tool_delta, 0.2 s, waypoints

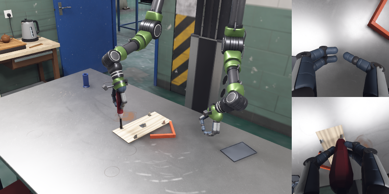R -120 676 1213, 1 100 0, -55 0 84, 19, tips 0 -18 145, 12 18 146, -12 17 145. L 302 774 1119, -35 93 -9, -48 -10 87, 12, tips 0 15 130, 12 -14 131, -12 -14 131. Base. Camera 836, 1 46 89, 100 -2 0

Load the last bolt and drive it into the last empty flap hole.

R499501506500500500485t500519492i500483493m500483493 L500500500t500500500i500500500m500501500 B500500500
